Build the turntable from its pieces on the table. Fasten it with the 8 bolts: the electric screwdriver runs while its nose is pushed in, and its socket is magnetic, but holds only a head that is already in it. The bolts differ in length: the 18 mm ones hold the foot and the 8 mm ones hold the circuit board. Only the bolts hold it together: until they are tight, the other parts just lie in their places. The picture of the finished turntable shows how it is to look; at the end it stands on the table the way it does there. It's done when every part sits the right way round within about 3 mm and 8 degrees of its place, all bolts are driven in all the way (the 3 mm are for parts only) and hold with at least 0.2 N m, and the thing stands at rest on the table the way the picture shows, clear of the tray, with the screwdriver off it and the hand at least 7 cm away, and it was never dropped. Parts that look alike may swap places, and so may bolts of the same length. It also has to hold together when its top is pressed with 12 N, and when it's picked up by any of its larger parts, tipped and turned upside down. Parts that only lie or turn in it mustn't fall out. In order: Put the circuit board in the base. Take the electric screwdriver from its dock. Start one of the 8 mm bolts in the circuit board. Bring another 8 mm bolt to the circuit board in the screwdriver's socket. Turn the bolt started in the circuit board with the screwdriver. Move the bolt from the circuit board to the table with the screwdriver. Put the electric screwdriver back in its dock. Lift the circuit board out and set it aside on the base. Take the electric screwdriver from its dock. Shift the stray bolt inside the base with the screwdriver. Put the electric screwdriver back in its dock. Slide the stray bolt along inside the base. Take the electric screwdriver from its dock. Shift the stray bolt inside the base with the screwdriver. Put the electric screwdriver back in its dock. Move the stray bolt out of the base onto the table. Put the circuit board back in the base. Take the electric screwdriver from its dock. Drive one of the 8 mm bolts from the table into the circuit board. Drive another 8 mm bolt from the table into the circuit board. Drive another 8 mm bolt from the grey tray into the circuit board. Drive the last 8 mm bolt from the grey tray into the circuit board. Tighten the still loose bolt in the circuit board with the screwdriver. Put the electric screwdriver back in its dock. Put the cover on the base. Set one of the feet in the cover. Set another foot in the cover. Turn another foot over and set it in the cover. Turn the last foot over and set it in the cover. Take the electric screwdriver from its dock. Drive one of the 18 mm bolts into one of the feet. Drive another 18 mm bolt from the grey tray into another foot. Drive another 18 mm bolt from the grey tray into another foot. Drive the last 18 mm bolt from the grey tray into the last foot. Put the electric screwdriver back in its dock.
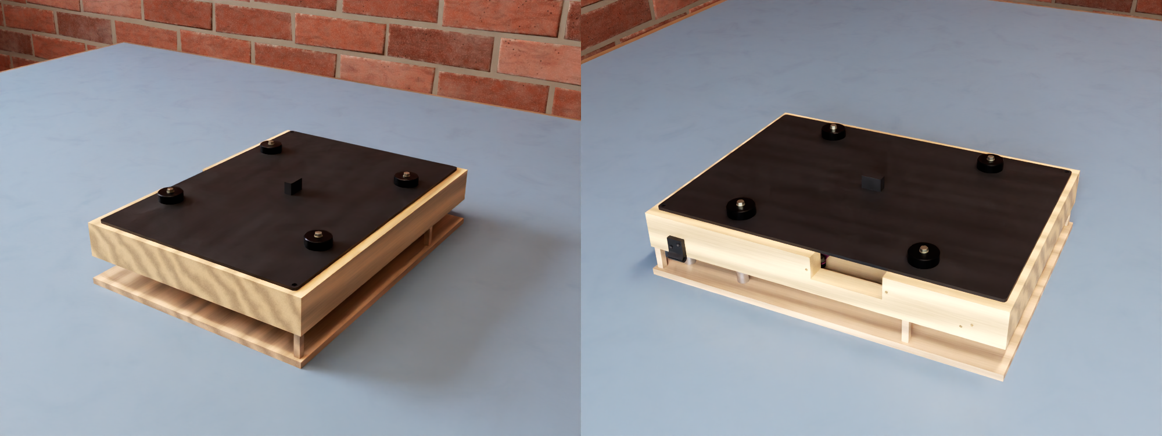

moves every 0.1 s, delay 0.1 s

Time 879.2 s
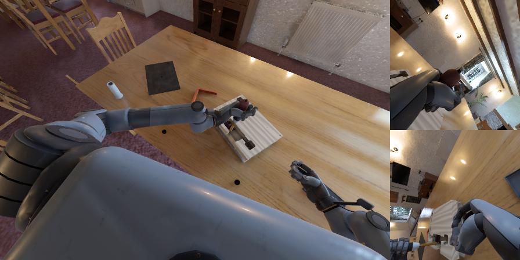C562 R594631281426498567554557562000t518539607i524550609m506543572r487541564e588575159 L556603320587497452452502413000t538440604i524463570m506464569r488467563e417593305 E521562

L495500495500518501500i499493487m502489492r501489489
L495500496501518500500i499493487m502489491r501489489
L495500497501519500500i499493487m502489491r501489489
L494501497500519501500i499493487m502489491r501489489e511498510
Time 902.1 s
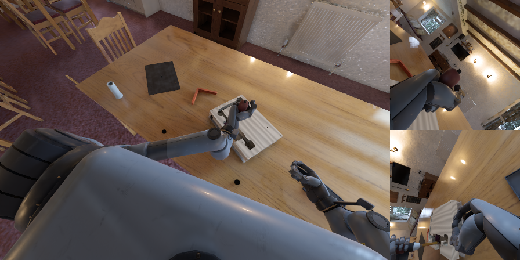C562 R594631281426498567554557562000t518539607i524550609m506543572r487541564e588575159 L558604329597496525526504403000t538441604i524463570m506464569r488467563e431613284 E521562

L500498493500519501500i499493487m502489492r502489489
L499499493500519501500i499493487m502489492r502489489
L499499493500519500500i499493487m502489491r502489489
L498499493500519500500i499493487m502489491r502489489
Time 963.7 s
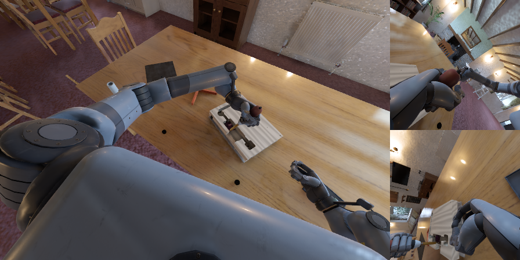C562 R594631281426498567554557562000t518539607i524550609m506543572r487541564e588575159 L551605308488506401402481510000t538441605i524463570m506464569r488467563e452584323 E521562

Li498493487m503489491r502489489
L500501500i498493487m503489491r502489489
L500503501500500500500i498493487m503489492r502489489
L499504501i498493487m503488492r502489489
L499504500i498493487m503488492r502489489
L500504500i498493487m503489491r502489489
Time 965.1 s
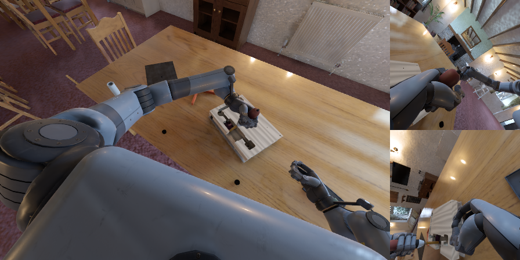C562 R594631281426498567554557562000t518539607i524550609m506543572r487541564e588575159 L550609309488506401402481511000t538441605i524463570m506464569r488467563e453585322 E521562

L497500501i498493487m503489491r502489489
L493499504498499496500i498493487m503489491r502489489e495501500
L487498508495499492500i498493487m503489491r502489489
L484497510494500491500i498493487m503489491r502489489
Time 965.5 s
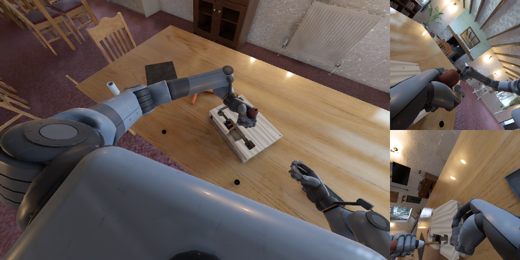C562 R594631281426498567554557562000t518539607i524550609m506543572r487541564e588575159 L548608310489504401401486511000t538441605i524463570m506464569r488467563e451586322 E521562

L485498509494500491500i498493487m503489491r502489489
L488498508495500492500i498493487m503489491r502489489
L490499507496500493500i498493487m503489491r502489489
L494499504497500496500i498493487m503489491r502489489
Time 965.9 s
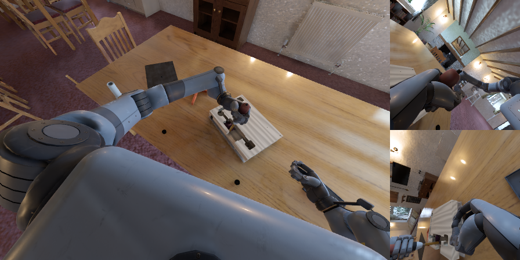C562 R594631281426498567554557562000t518539607i524550609m506543572r487541564e588575159 L542607314489498401401501511000t538441605i524463570m506464569r488467563e450590319 E521562

Li498493487m503489491r502489489
L500500500i498493487m503489492r502489489
Li498493487m503489492r502489489
Li498493487m503489492r502489489
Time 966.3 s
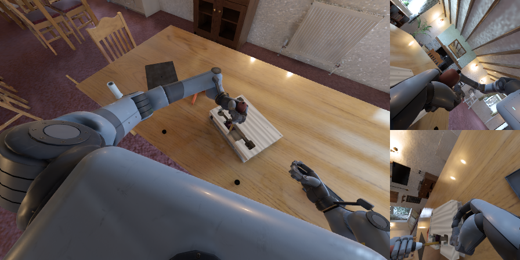C562 R594631281426498567554557562000t518539607i524550609m506543572r487541564e588575159 L541606314489496401401504511000t538441605i524463570m506464569r488467563e450590319 E521562

Li498493487m503489491r502489489
Li498493487m503489491r502489489
Li498493487m503489491r502489489
Li498493487m503489491r502489489
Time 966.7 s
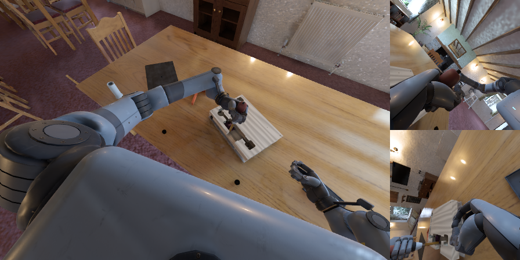C562 R594631281426498567554557562000t518539607i524550609m506543572r487541564e588575159 L541607314489496401401504511000t538441605i524463570m506464569r488467563e450590319 E521562

Li498493487m503489491r502489489
L501500500500497500500i498493487m503489491r502489489
L504499499500490500500i498493487m503489492r502489489e485511491
L506499499500484500500i498493487m503489492r502489489
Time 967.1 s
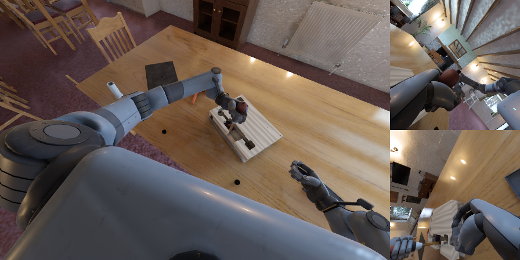C562 R594631281426498567554557562000t518539607i524550609m506543572r487541564e588575159 L542606314493496400400504507000t538441605i524463570m506464569r488467563e447592317 E521562

L507499500500481500500i498493487m503489492r502489489
L507499501500481499500i498493487m503489491r502489489
L507499501501481499500i498493487m503489491r502489489
L507499501501481500500i498493487m503489491r502489489
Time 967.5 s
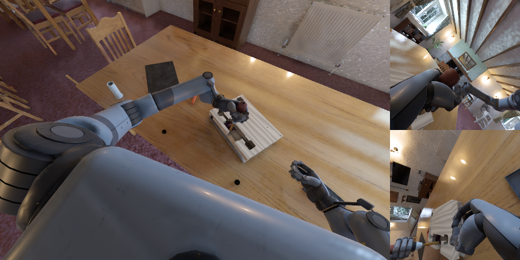C562 R594631281426498567554557562000t518539607i524550609m506543572r487541564e588575159 L546606314520496402402504480000t538441605i524463570m506464569r488467563e435596312 E521562

L507500501501481500500i498493487m503489491r502489489
L506500502501481499500i498493487m503489491r502489489
L506500502501481499500i498493487m503488492r502489489
L506500503501481500500i498493487m503488492r502489489
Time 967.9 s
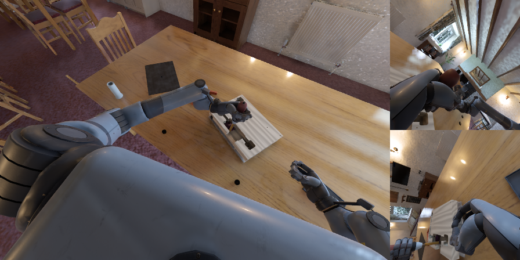C562 R594631281425498567554557562000t518539607i524550609m506543572r487541564e588575159 L549606315547496412412504453000t538441605i524463570m506464569r488467563e426599305 E521562

L506500503501482500500i498493487m503489492r502489489e484501489
L506500503501482500500i498493487m503489491r502489489
L506500504501481500500i498493487m503489491r502489489
L506500504501481500500i498493487m503489491r502489489
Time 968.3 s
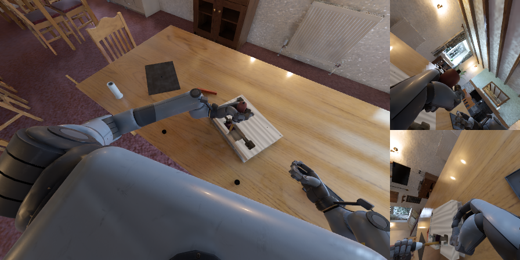C562 R594631281425498567554557562000t518539607i524550609m506543572r487541564e588575159 L553606317570496429429504430000t538441605i524463570m506464569r488467563e420600300 E521562

L506500504501481500500i498493487m503489491r502489489
L505500505500481500500i498493487m503489491r502489489
L504500505500481499500i498493487m503488491r502489489
L504500505501482499500i498493487m503488492r502489489
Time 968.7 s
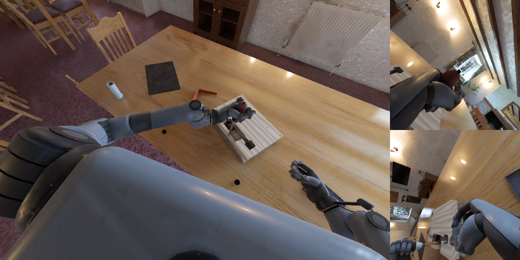C562 R594631281426498567554557562000t518539607i524550609m506543572r487541564e588575159 L556606320587496452452504412000t538441605i524463570m506464569r488467563e418599299 E521562

L504501505501482500500i498493487m503488492r502489489e503502501
L504501507500481500500i498493487m503489491r502489489
L504500507500481500500i498493487m503489491r502489489e509512491
L503500507500481500500i498493487m503489491r502489489
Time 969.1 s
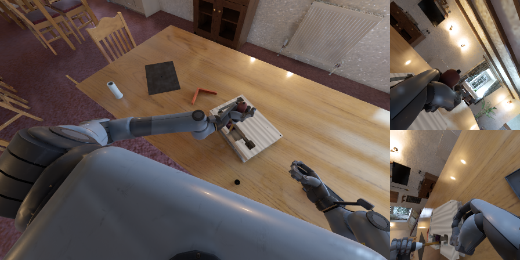C562 R594631281426498567554557562000t518539607i524550609m506543572r487541564e588575159 L557606323598496478478504402000t538441605i524463570m506464569r488468563e420601298 E521562

L502499507500482499500i498493487m503488492r502489489
L501499507500482499500i498493487m503488492r502489489e515522473
L501500507500481500500i498493487m503488492r502489489
L501500507500481500500i498493487m503489491r502489489
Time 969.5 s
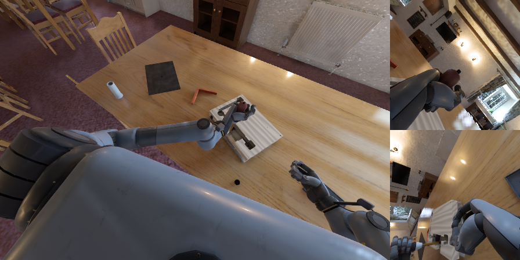C562 R594631281426498567554557562000t518539607i524550609m506543572r487541564e588575159 L558606327600496506507504400000t538441605i524463570m506464569r488468563e426610288 E521562

L500500506500482499500i498493487m503489491r502489489
L499499507500481499500i498493487m503489491r502489489
L498500507500481500500i498493487m503489491r502489489
L499500506500484500500i498493487m503488492r502489489
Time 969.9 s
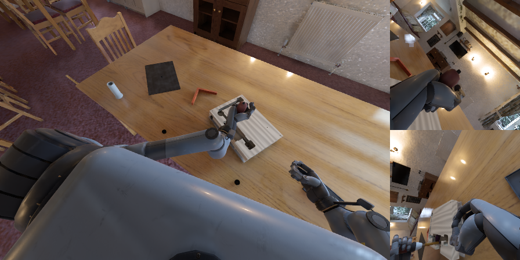C562 R594631281426498567554557562000t518539607i524550609m506543572r487541564e588575159 L557606331594496535535504406000t538441605i524463570m506464569r488468563e436616278 E521562

Li498493487m503488492r502489490
L499500500500498500500i498493487m503488492r502489490
Li498493487m503489491r502489490
L500500500i498493487m503489491r502489489
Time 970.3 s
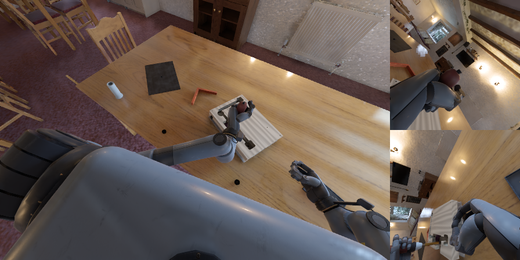C562 R594631281426498567554557562000t518539607i524550609m506543572r487541564e588575159 L557606332589496544545504411000t538441605i524463570m506464569r488467563e439617275 E521562

Li498493487m503489491r502489489
Li498493487m503489491r502489489
Li498493487m503489491r502489489
Li498493487m503489491r502489489
Li498493487m503489491r502489489
L500499500i498493487m503488492r502489489
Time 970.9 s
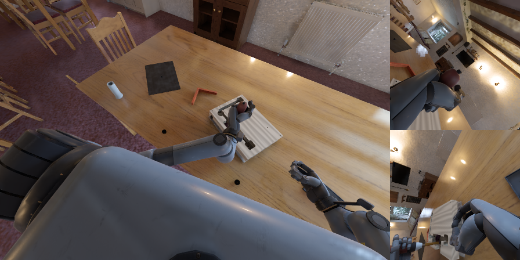C562 R594631281426498567554557562000t518539607i524550609m506543572r487541564e588575159 L557606332590496544544504411000t538441605i524463570m506464569r488467563e439617276 E521562

Li498493487m503488492r502489489
L500498500i498493487m503489491r502489489
L500495500i498493486m503489491r502489489
L501492499500501500500i498493487m503489491r502489489
L501492498500504500500i498493487m503489491r502489489
L500494497500508501500i498493487m503488492r502489490
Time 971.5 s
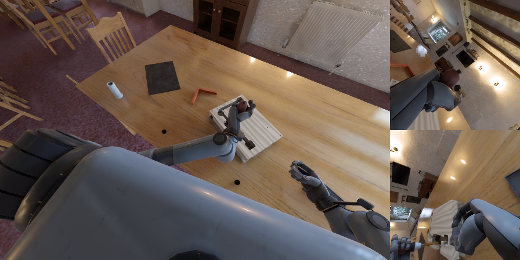C562 R594631281426498567554557562000t518539607i524550609m506543572r487541564e588575159 L557604332590495543543504410000t538441605i524463570m506464569r488467563e438617276 E521562

L500496496500513501500i498493487m503488492r502489490
L501497494500517501500i498493487m503489492r502489489
L500498493500518501500i498493486m503489491r502489489
L500498492500518500500i498493486m503489491r502489489
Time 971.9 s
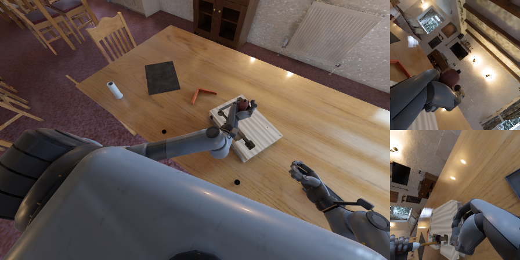C562 R594631281426498567554557562000t518539607i524550609m506543572r487541564e588575159 L558603329597496524524504403000t538441605i524463570m506464569r488467563e429613284 E521562

L500498492500519500500i498493487m503489491r502489489
L500499493500519501500i498493487m503489491r502489489
L499500494500519501500i498493487m503489491r502489489
L498500494500518501500i498493487m503489491r502489489
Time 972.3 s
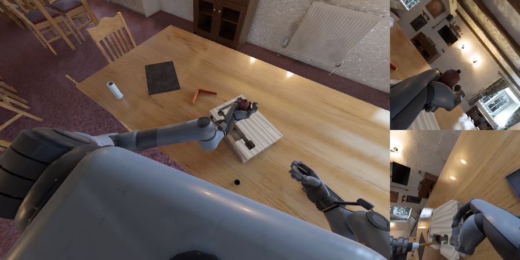C562 R594631281426498567554557562000t518539607i524550609m506543572r487541564e588575159 L558603325600495496496504400000t538441605i524463570m506464569r488467563e422605294 E521562

L497500494500518501500i498493487m503489491r502489489
L497500494500519501500i498493487m503488492r502489489
L496499494500519501500i498493487m503488492r502489489
L495499494501519501500i498493487m503489492r502489490
